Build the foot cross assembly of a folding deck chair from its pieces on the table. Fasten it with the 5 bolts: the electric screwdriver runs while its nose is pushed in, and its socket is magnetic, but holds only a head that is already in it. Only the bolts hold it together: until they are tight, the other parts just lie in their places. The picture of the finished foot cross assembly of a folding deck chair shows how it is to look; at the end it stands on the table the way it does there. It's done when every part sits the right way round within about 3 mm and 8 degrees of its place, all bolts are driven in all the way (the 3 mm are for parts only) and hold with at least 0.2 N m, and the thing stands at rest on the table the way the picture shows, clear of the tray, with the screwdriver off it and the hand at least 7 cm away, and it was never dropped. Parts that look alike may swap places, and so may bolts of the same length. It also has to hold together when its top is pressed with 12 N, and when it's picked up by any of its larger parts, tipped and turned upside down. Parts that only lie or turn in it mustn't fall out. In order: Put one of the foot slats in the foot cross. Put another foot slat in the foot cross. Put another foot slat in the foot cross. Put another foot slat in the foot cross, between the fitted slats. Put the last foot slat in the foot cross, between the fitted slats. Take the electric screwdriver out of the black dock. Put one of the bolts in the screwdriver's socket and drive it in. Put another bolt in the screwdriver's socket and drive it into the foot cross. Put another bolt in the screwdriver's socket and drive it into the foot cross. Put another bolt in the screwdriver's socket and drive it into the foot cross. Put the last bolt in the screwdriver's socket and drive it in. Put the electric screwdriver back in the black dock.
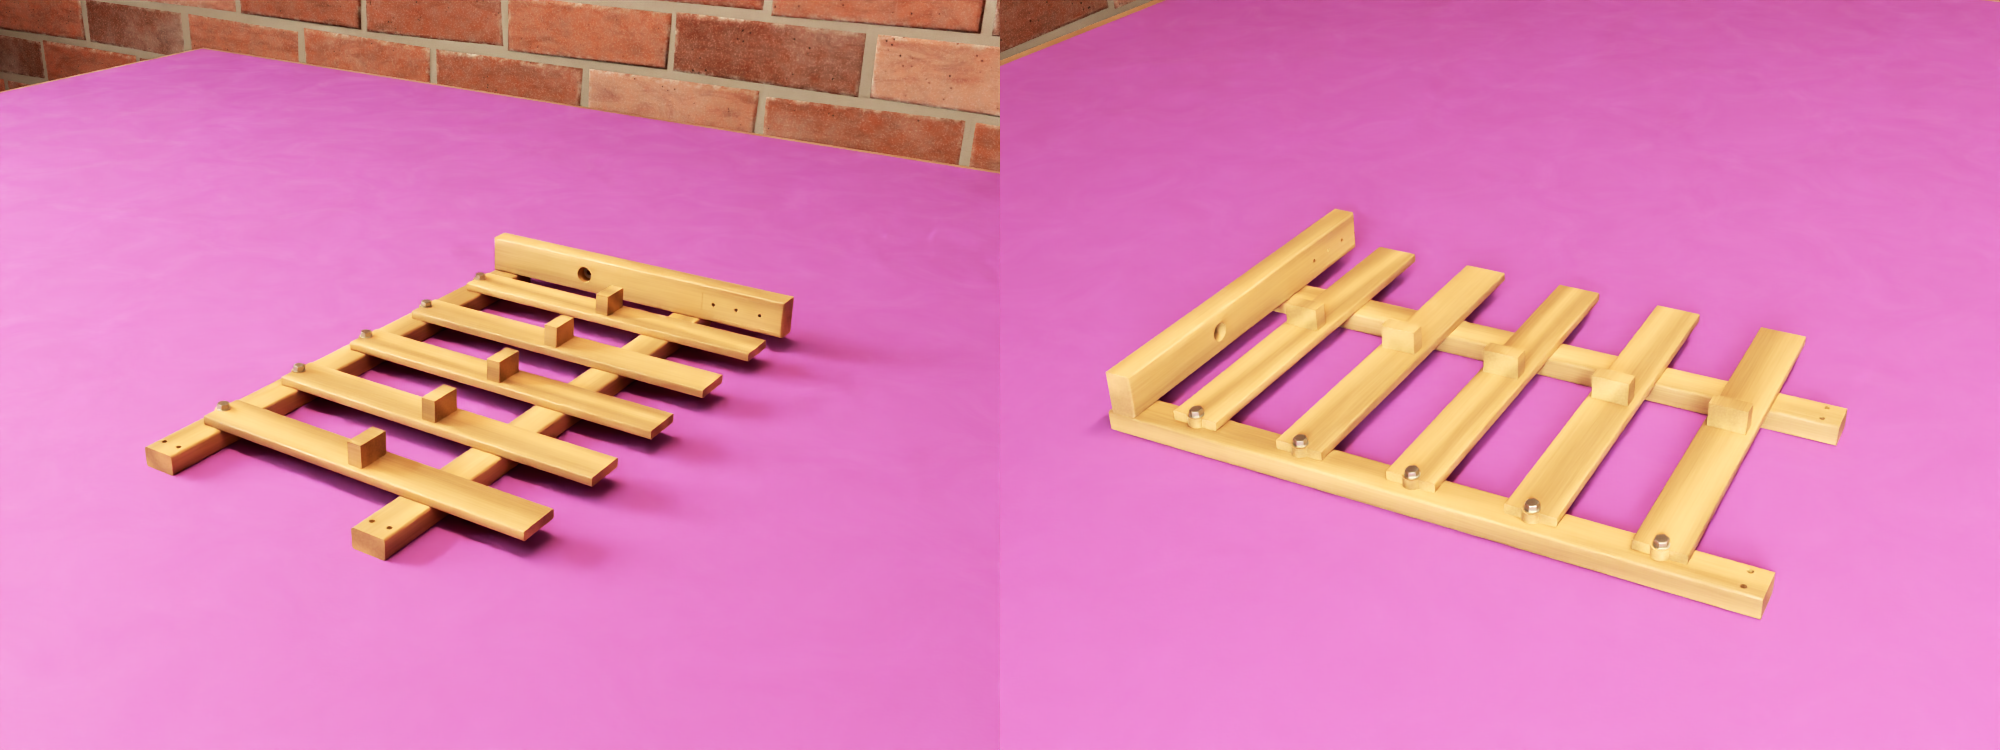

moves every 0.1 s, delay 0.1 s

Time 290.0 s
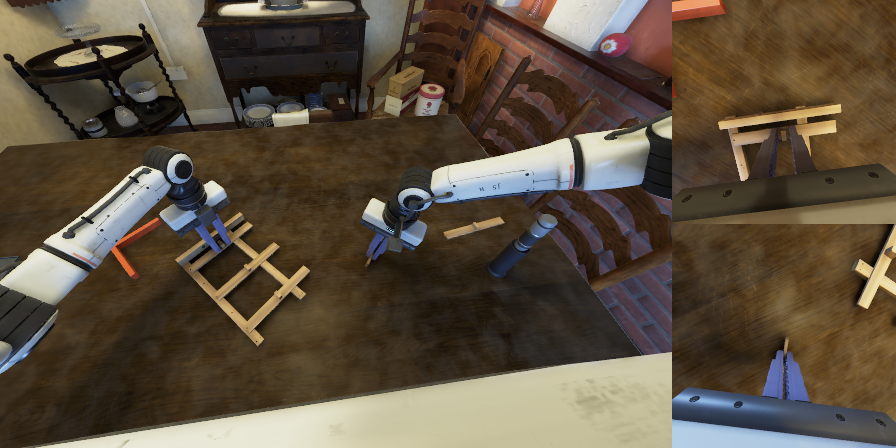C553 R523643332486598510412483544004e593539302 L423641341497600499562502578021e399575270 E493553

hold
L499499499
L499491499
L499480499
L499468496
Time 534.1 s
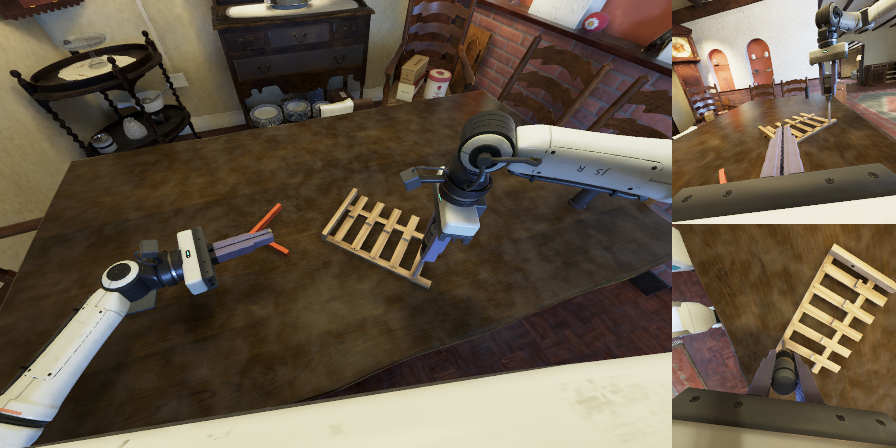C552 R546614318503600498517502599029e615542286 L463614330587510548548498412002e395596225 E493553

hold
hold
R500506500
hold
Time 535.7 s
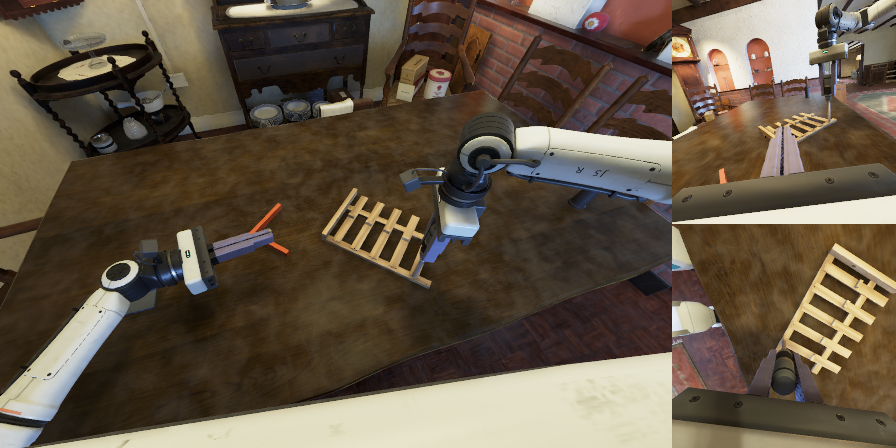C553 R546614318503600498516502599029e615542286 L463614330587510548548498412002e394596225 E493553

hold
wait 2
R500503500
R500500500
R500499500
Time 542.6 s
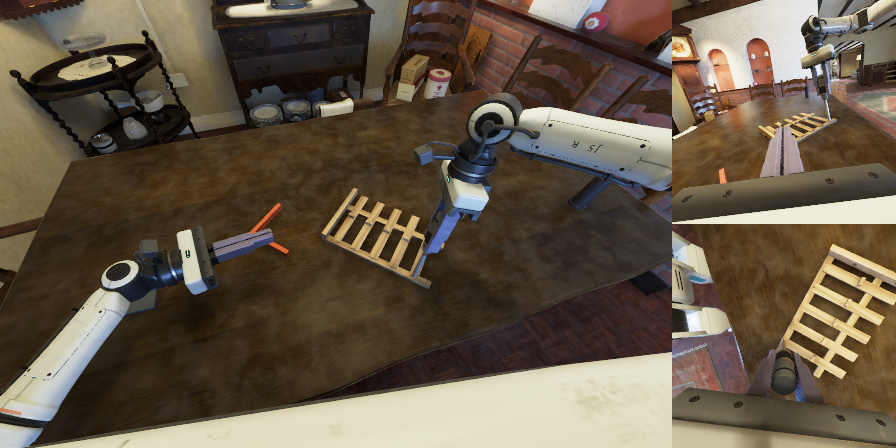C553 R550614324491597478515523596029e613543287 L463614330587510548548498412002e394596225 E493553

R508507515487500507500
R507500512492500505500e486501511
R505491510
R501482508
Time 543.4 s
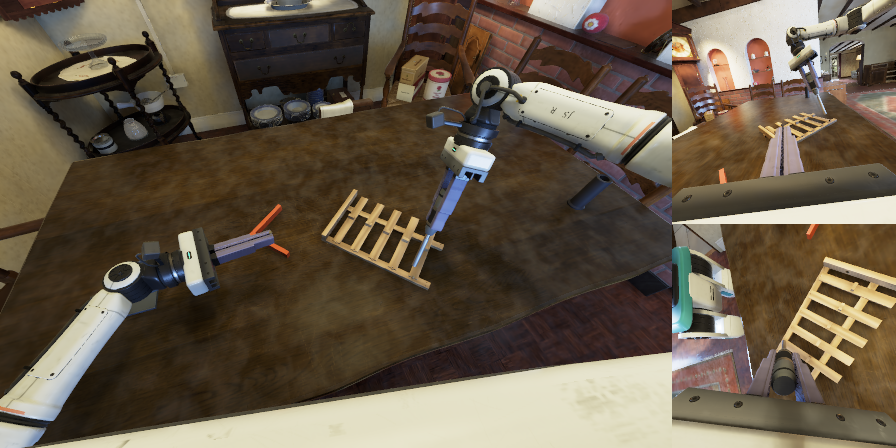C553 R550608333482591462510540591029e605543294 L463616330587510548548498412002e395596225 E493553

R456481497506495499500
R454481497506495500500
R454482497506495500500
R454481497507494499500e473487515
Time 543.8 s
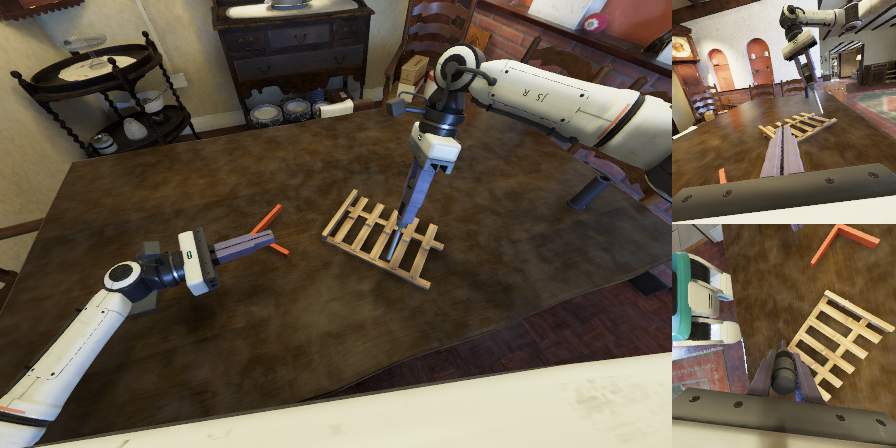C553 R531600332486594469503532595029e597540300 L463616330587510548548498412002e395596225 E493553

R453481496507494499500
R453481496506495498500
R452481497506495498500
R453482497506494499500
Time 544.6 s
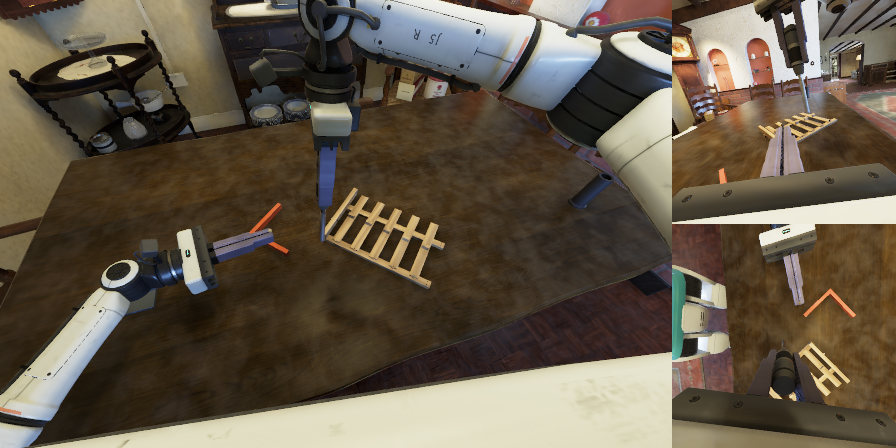C553 R490582329496599486487514598029e564527310 L463614330587510548548498412002e394596225 E493553

R456481498506495498500
R459484498506495498500
R463487498506495498500
R473495500504497499500
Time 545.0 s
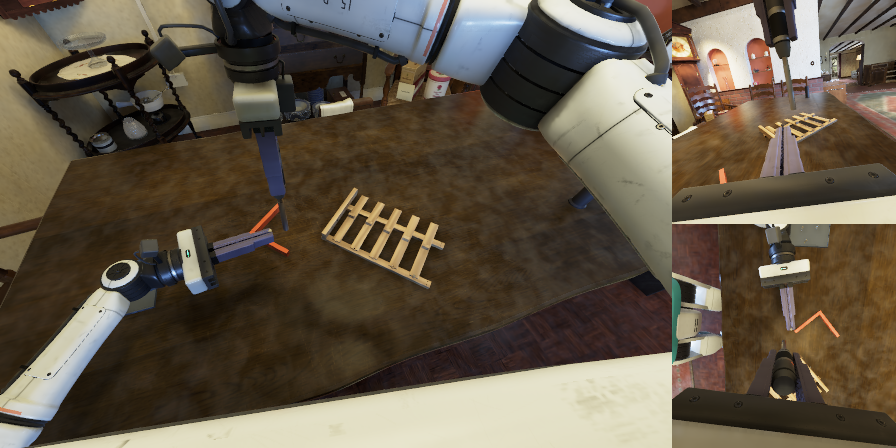C553 R470574328501600494479506598029e542520307 L463614330587510548548498412002e394596225 E493553

R485504501502498500500
R494506501
hold
hold
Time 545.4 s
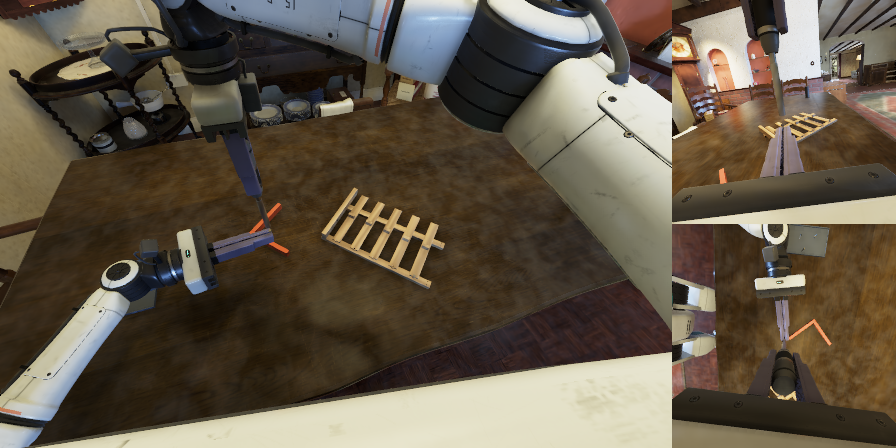C553 R462575327503600498476503597029e533519305 L463614330587510548548498412002e394596225 E493553

hold
hold
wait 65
R500500501500504500500
R500501502500510500500
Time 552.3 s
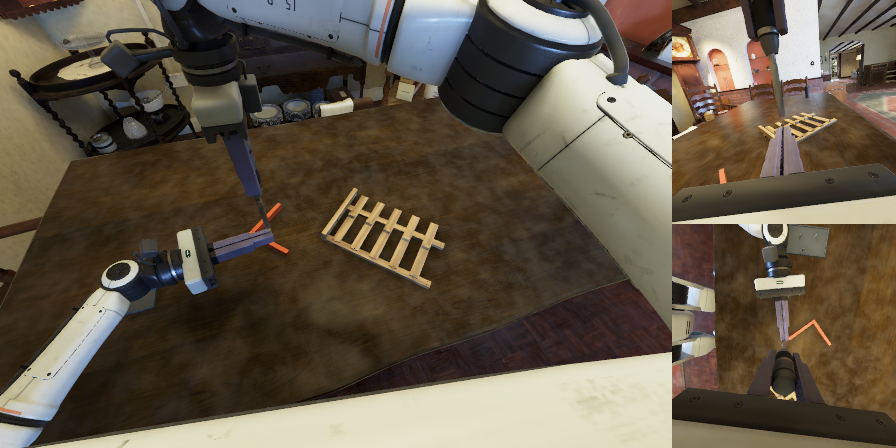C553 R462575328503600498477503597029e534519305 L463614330587510548548498412002e394596225 E493553

R500501501500513500500
R500501500500514500500
R500501500501514500500
R500501500500514500500
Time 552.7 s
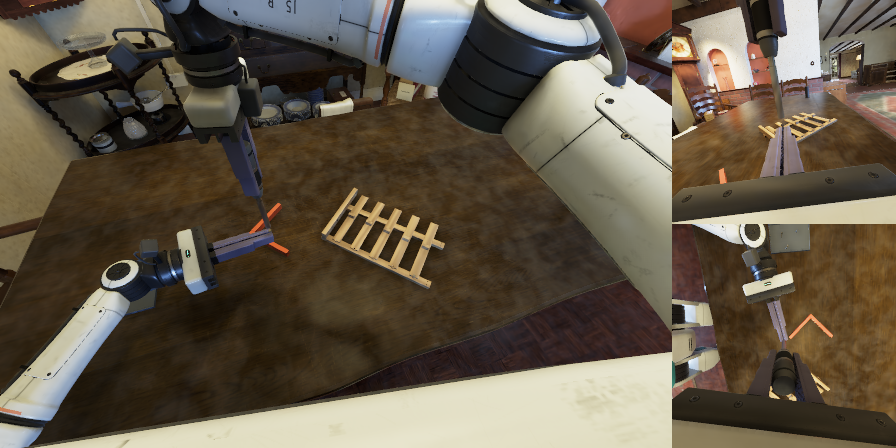C553 R462575328502600497497503600029e533520305 L463614330587510548548498412002e394596225 E493553

R500500500500514500500
R500501500500514500500
R501502500500510500500
R501503499500505500500
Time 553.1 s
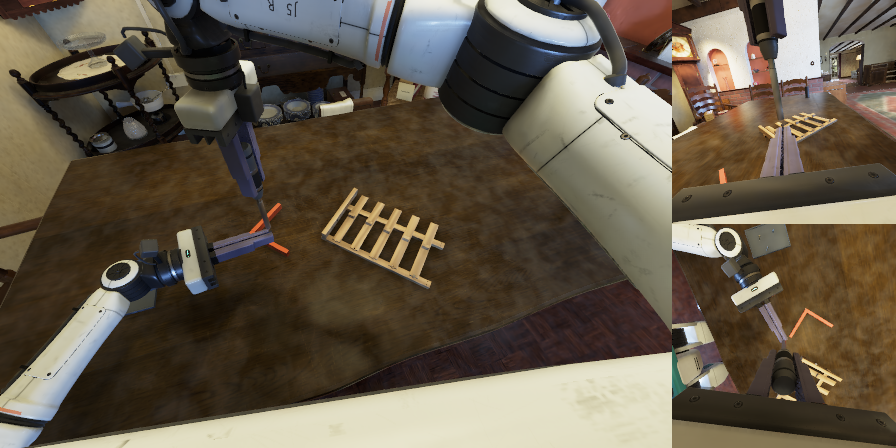C553 R462576329502600497518503598029e534520305 L463614330587510548548498412002e394596225 E493553

R500504499
R500504500
R500504500
R500503500
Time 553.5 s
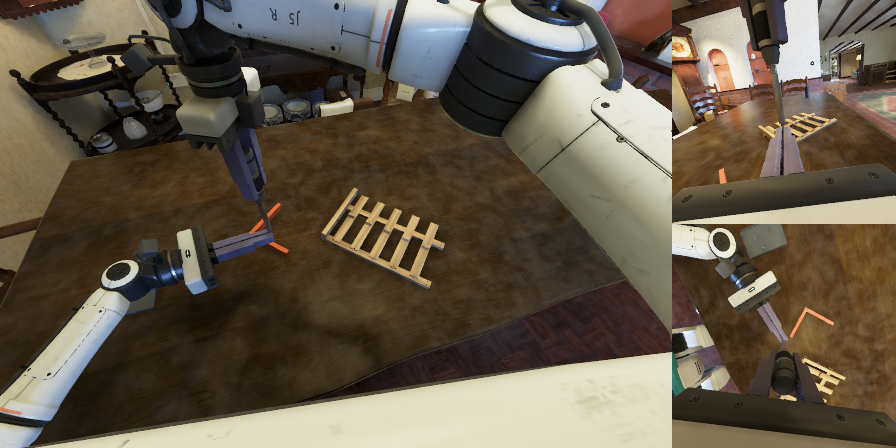C553 R462578328502600497520502598029e534521305 L463614330587510548548498412002e394596225 E493553

R500502500500497500500
R500501501500492500500
R500500500500495500500
R500500500500504500500
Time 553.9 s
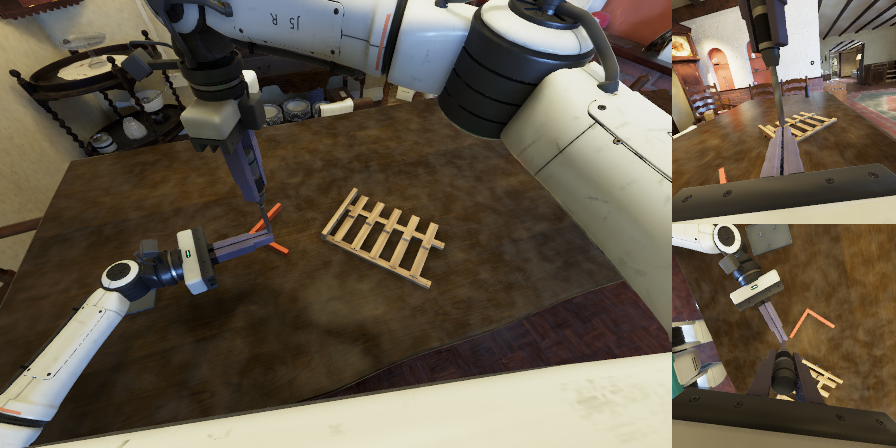C553 R462579328502600497513503599029e534521305 L463615330587510548548498412002e394596225 E493553

R500500500500510500500
R500500500500511500500 L500498500501500499500
hold
R500501500500498500500
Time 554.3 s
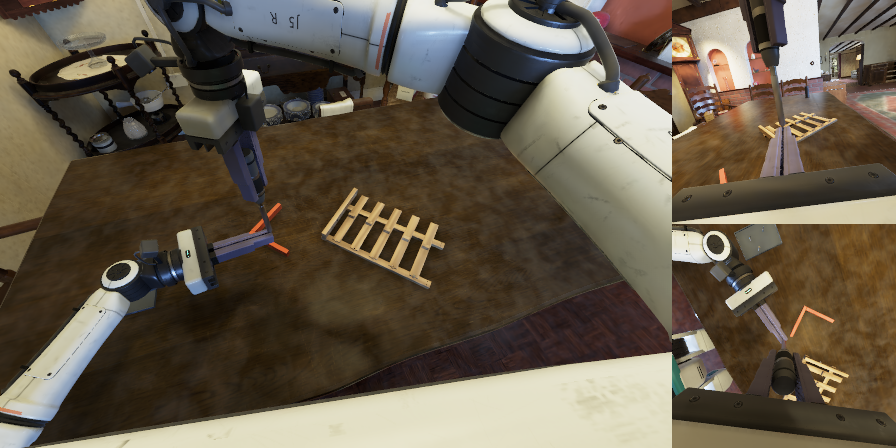C553 R462579329502600497526503597029e534521305 L463614330587510548548498412002e394596225 E493553

R500501500500495500500 L500499500
hold
hold
hold
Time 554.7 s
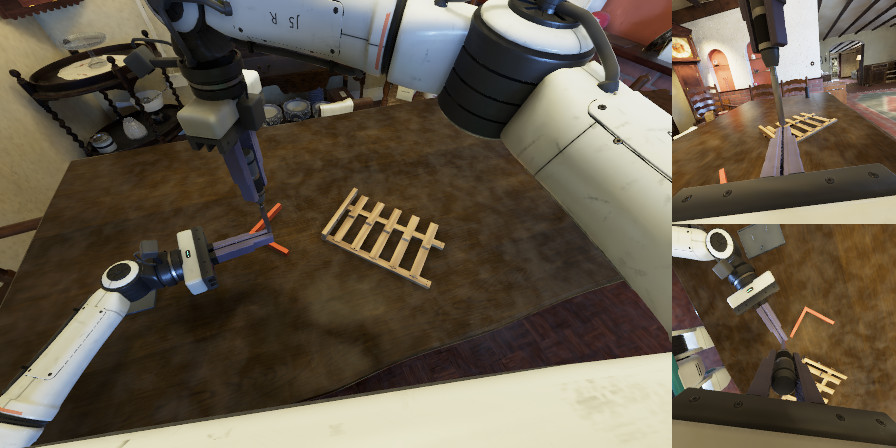C553 R462579329502600497522503598029e534521305 L463614330587510548548499412002e395596225 E493553

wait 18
R500501500500497500500
R500501499500493500500
R500501499500490500500
R500501500500489500500
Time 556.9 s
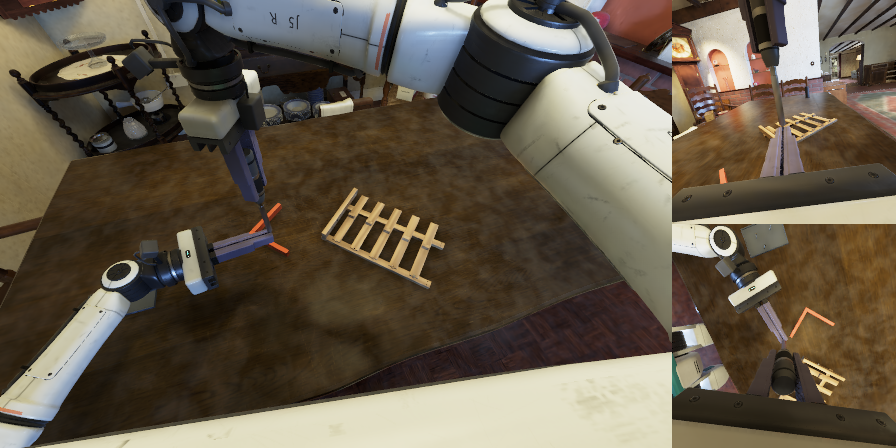C553 R462579328502600497517503599029e534521305 L463614330587510548548499412002e395596225 E493553

R500501500500489500500
R501501500500490500500
hold
R500501500500504500500
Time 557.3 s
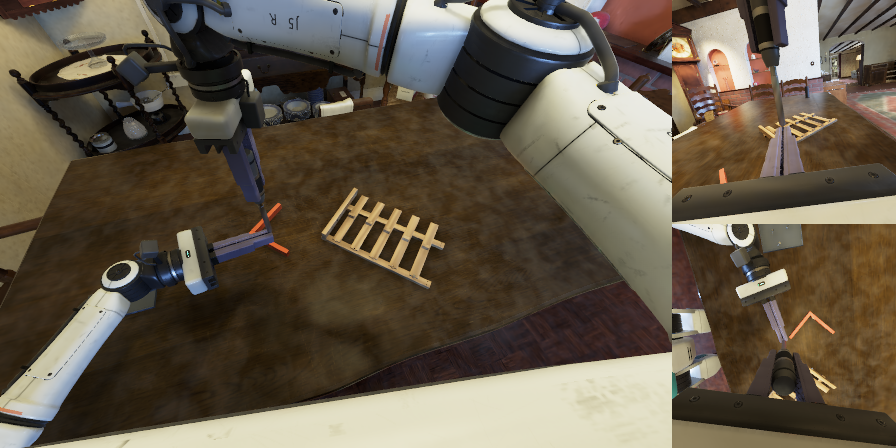C553 R462579328502600498501502600029e534521305 L463614330587510548548499412002e395596225 E493553

R500501500500511500500
R500501500500514500500
R500501500500514500500
R500500500500514500500
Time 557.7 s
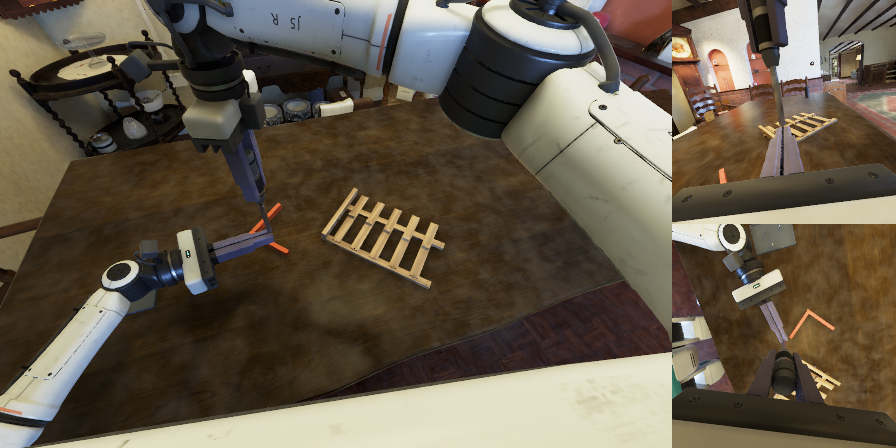C553 R462579328502600497513502599029e534521305 L463615330587510547548498412002e395596225 E493553

R500500500500514500500
R500501500500514500500
R500501500500513500500
R500501500500512500500
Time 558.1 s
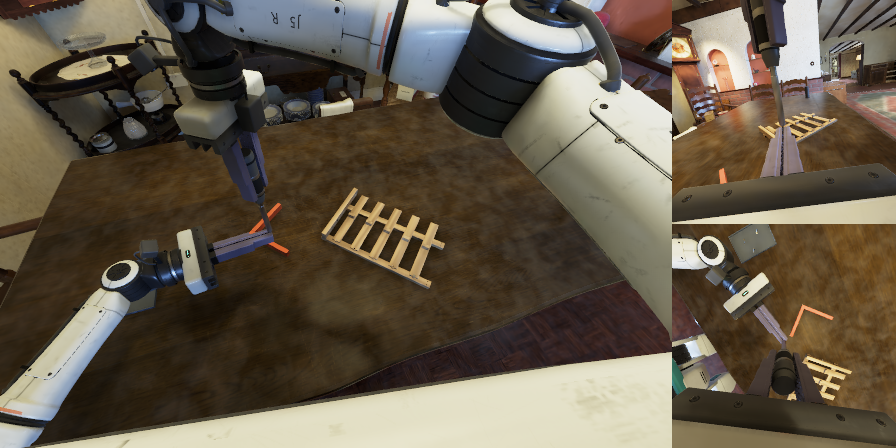C553 R462579329501600497534503594029e534521305 L463614330587510548548499412001e395596225 E493553

R500501499500508500500
R500501500500501500500
R500501500500497500500
R500501500500497500500
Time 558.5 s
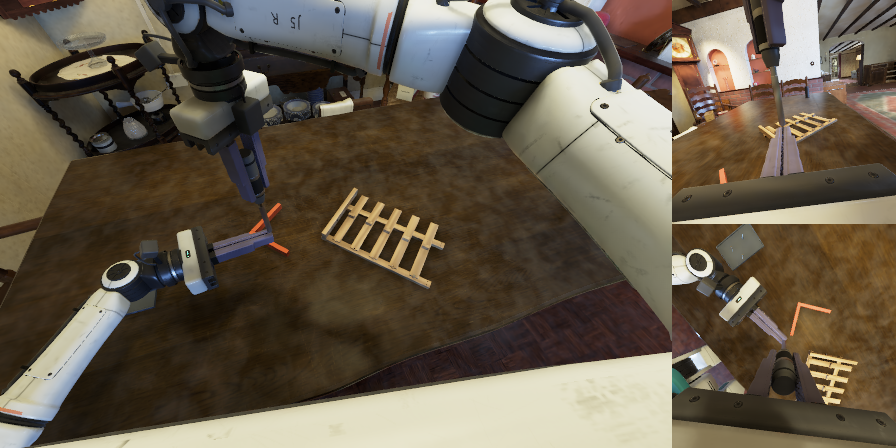C553 R461579329501600497543503590029e534521305 L463614330587510548548499412001e395596225 E493553

hold
hold
hold
hold
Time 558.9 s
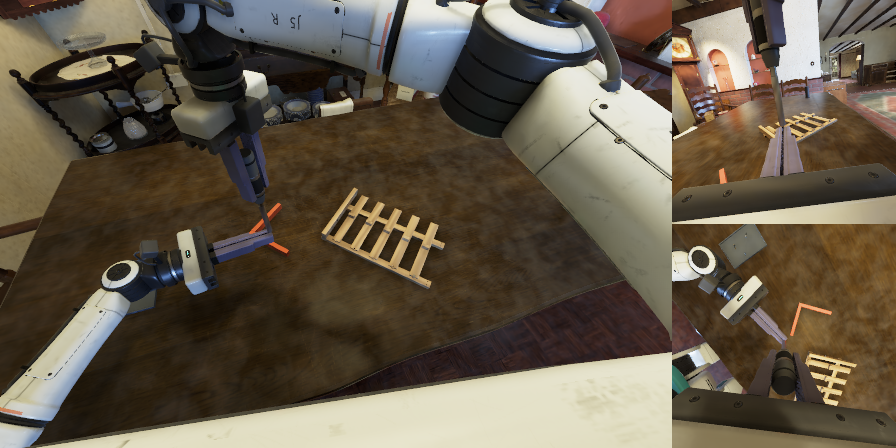C553 R462579329501600497541503591029e534521305 L463614330587510548548499412001e395596225 E493553

hold
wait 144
R500501500500498500500
R500501500500493500500
R500502500500490500500
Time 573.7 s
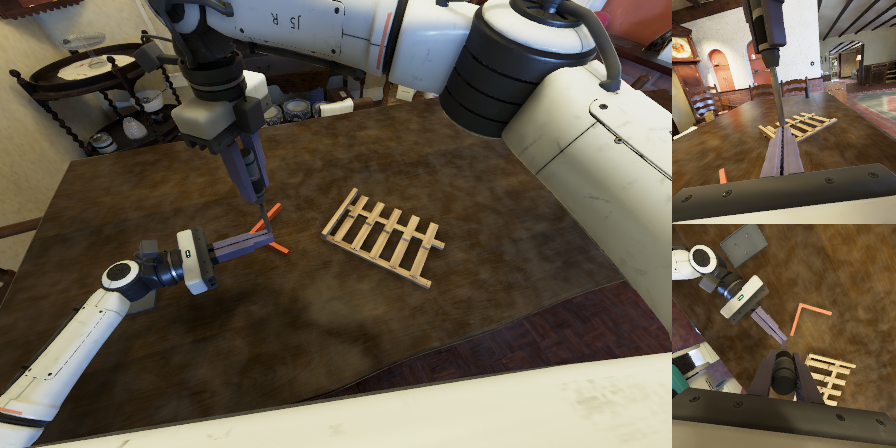C553 R462579329501600497539503592029e534521305 L463614330587510548548499412002e395596225 E493553

R500501499500489500500
R500501499500488500500
R499501500500488500500
R500500500500489500500
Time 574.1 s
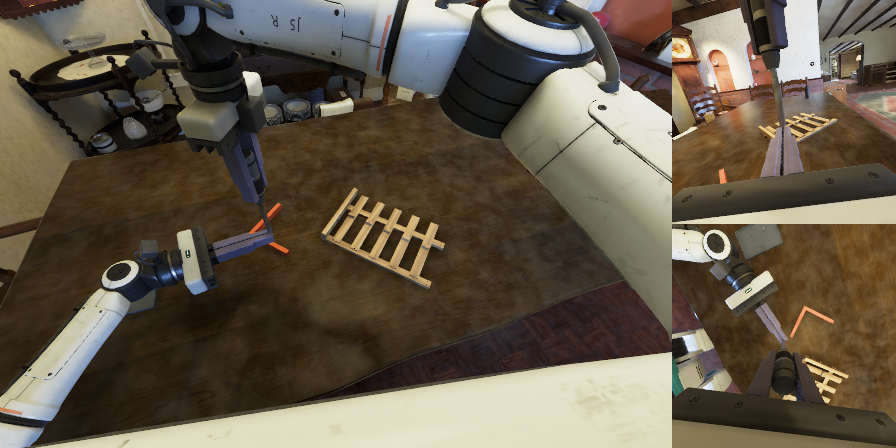C553 R462579329502600497522502597029e534521305 L463614330587510548548499412001e395596225 E493553

R500500500500489500500
R500500500500492500500
R500500500500499500500
R500500500500503500500
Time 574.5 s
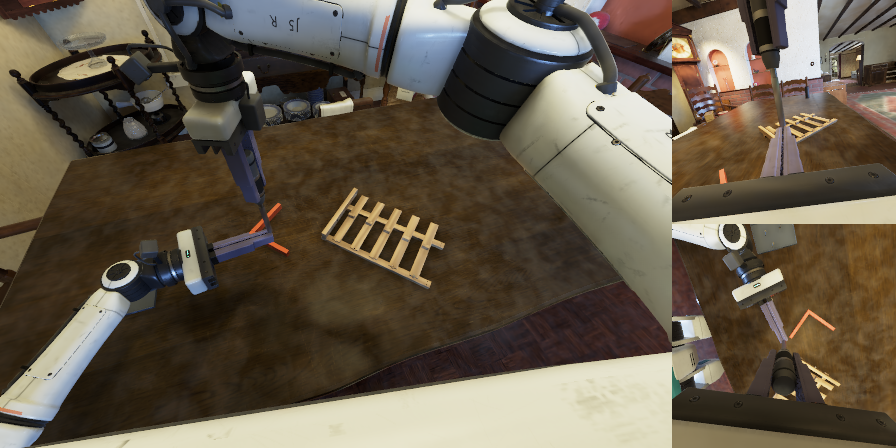C553 R462579328502600497509502600029e534521305 L463614330587510548548499412001e395596225 E493553

hold
hold
hold
hold
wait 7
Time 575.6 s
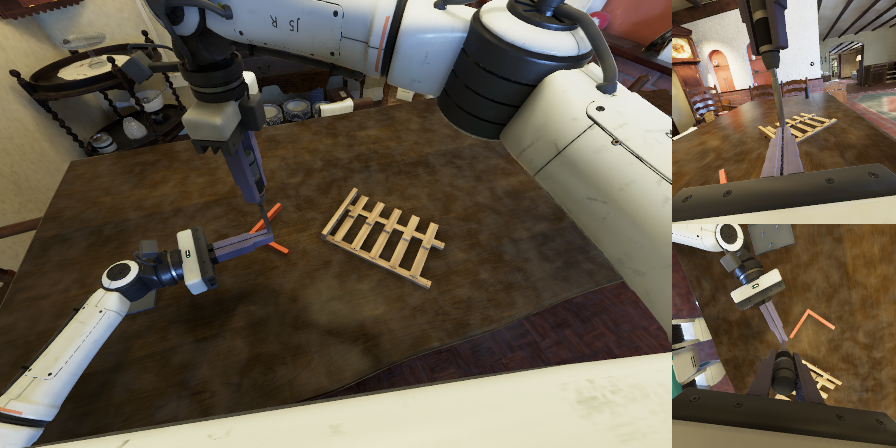C553 R462580328502600497512503599029e534521305 L463614330587509548548499412001e395596225 E493553

hold
hold
hold
hold
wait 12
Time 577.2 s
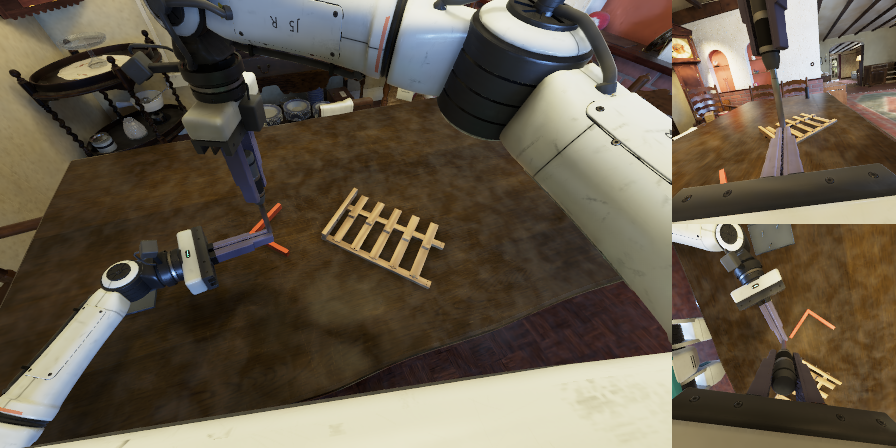C553 R462580328502600497512503599029e534521305 L463614330587509548548498412001e395596225 E493553

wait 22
L500500500500500500514
L500500500500500500511
hold
hold
hold
hold
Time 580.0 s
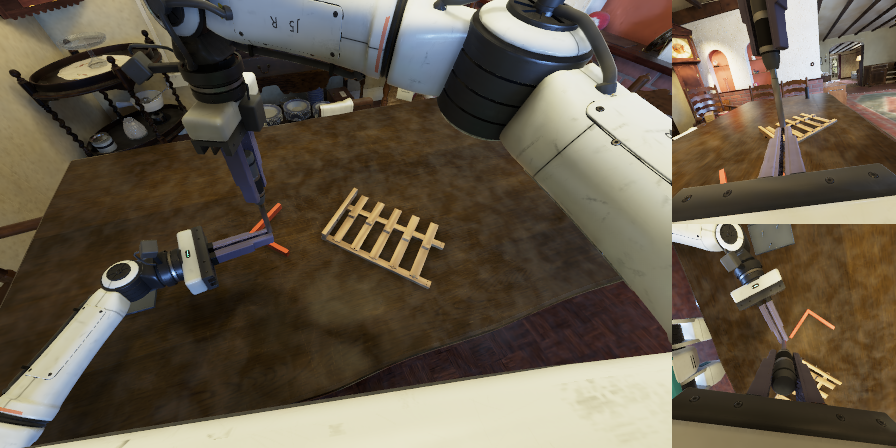C553 R462580328502600497512502599029e534521305 L463614330587509548548498412015e395596225 E493553

L499500499
R504495499 L494499496500500501500
R511492499 L486499493501501502500
R522498498 L478500490506502507500
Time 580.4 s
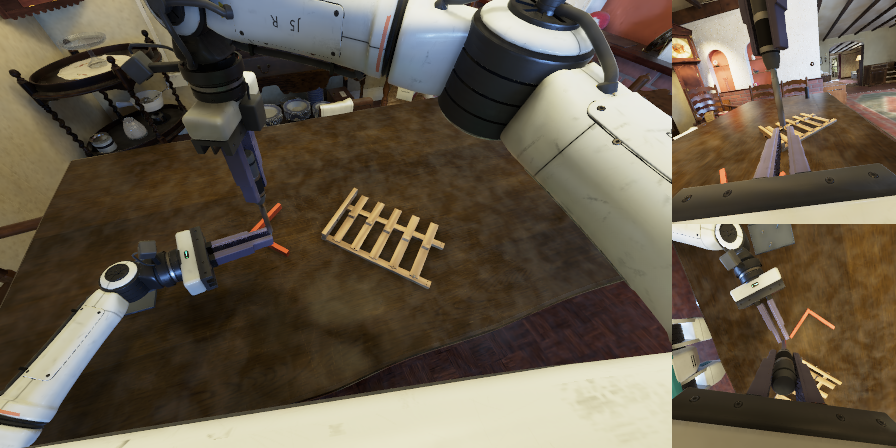C553 R462579328502600497512502599029e535521305 L462614329587510548548499412012e394596224 E493553

R532507498 L473502489512503514500
R540512498 L474504491516505519500
R545513498 L477506494519506522500
R547513498 L479507495519507523500
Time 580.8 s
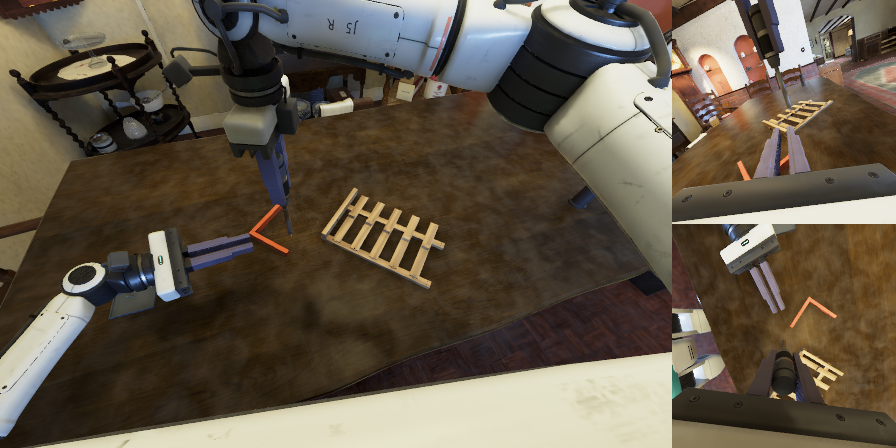C553 R476581328501600498512502599029e550522309 L451615325587519546542522412012e388591221 E493553

R546513499 L479507495518509523500e487485498
R546514499 L479507495518510522500
R546514498 L479507495518511522500
R547513498 L480507495517512522500
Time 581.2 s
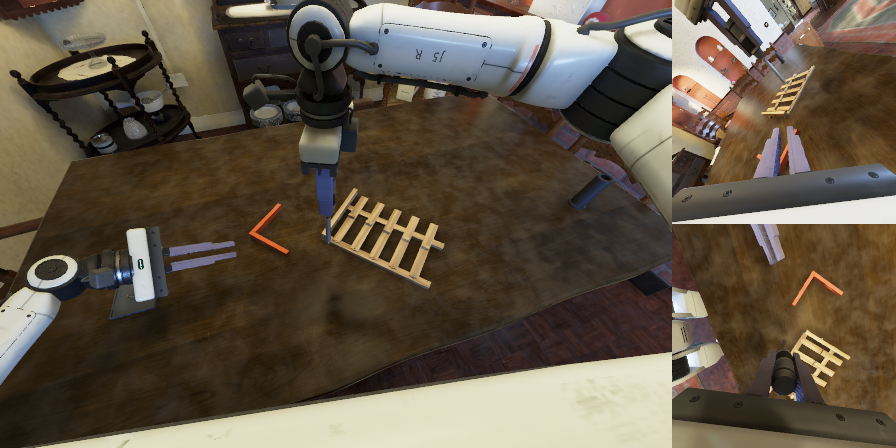C553 R496588327501600498512502599029e571526309 L441618323583536543516558420012e383586219 E493553

R547512497 L480507496517514521500
R548513496 L480507495516515521500
R548513497 L479506495516515521500
R542514498 L479505495515516521500
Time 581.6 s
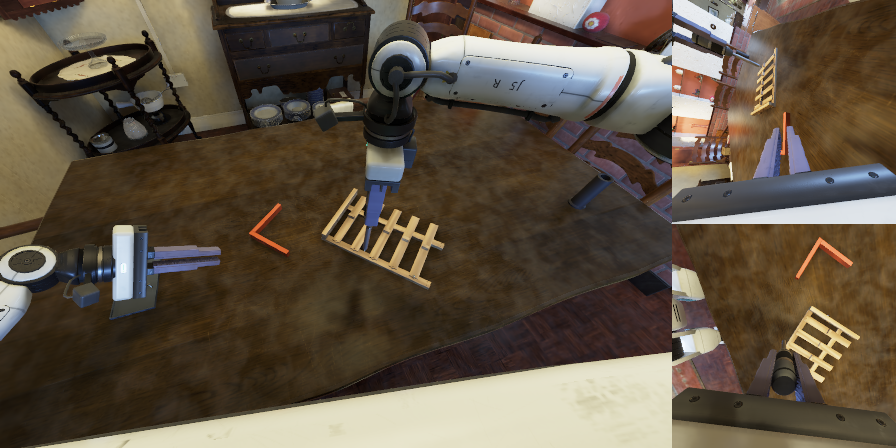C553 R517594326501600498512502599029e591530303 L432621320577552538478576439012e378581220 E493553

R533516498 L479505496514518520500
R522519499 L478506495513519520500
R513522499 L477505494513519520500
R506519500 L478505494512520519500
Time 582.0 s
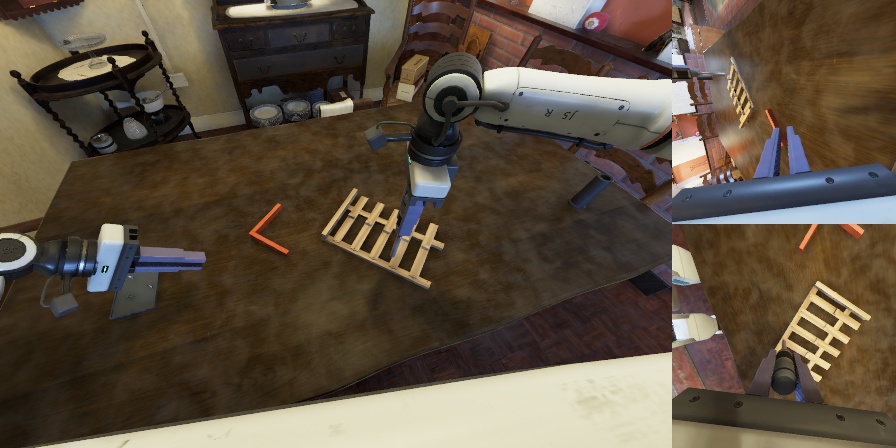C553 R533602325502600497512502599029e603534296 L423623318567567532441574468012e375576221 E493553

R502515500 L478505495511521519500
R500508501 L478505496510522518500
L478505495510523518500
L478505494509524518500
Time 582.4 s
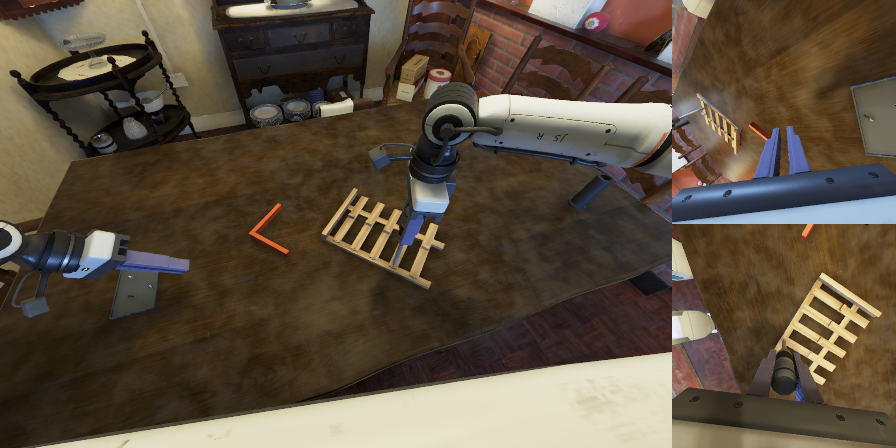C553 R534609325502600497512502599029e604537295 L413626316555579525417556504012e372572223 E493553

L478505494507524517503
L477505495506524516500
L478505495506525516500
L478505494505526516500
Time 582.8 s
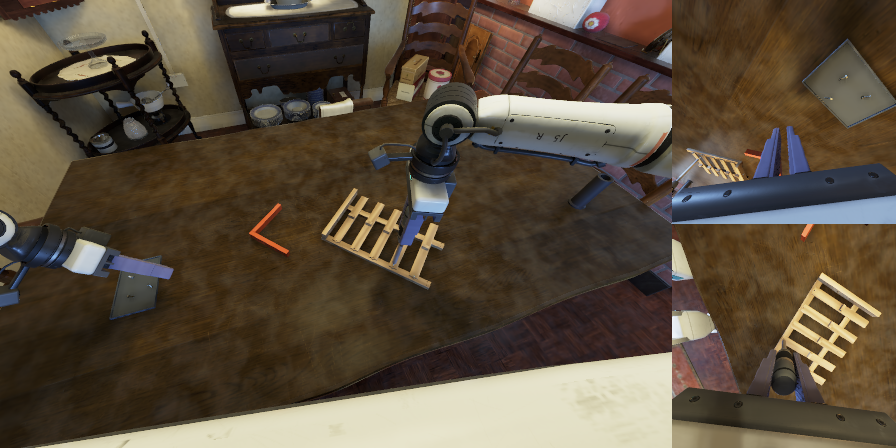C553 R534609325502600497512502599029e604537295 L403628314541590517415531542012e370568225 E493553

L478504494504527515495
R500500500 L477504495502527514500
L477504495501527514500
L478504495500528513505
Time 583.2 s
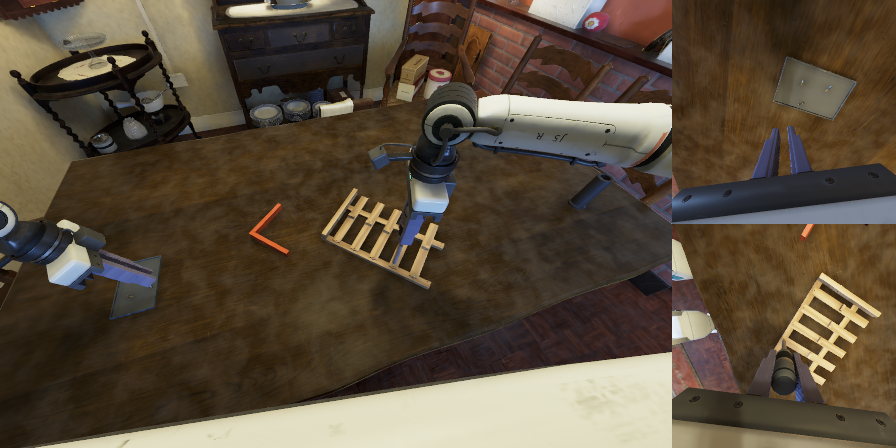C553 R534609325502600497512502599029e604537296 L393630311525596510435510575015e370566228 E493553

L478504494500528513500
L478507494499527512500
L478510494497526511500
L483517496497521508500
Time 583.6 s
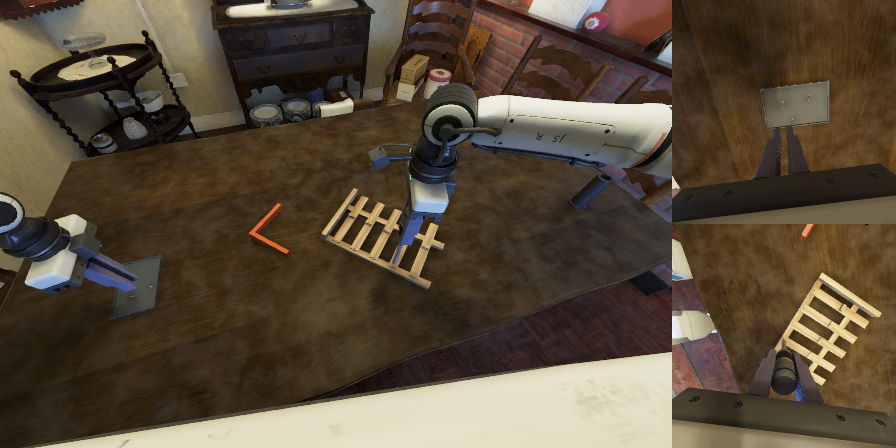C553 R534609325502600497512502599029e604537296 L383632309508600502472500596010e369564231 E493553

L488523497498515506500
L494522498499508504500
L498517500
L500510500
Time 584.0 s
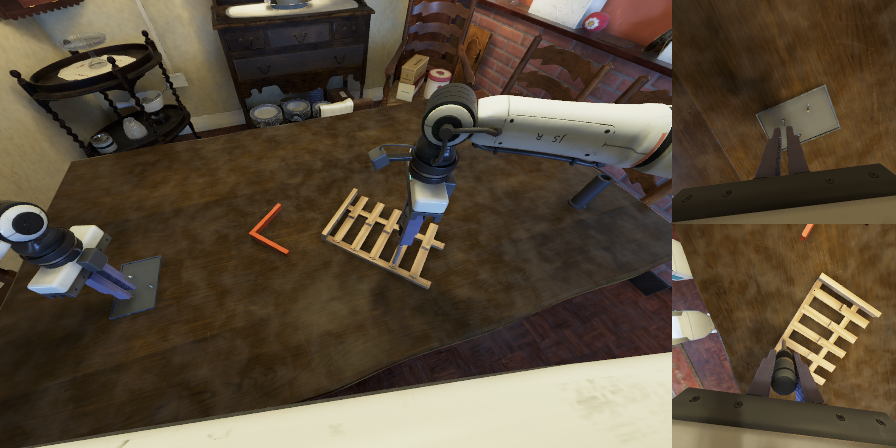C553 R534609325502600497512502599029e604537295 L378641307499600498495502600010e371566233 E493553

hold
hold
L500500500
hold
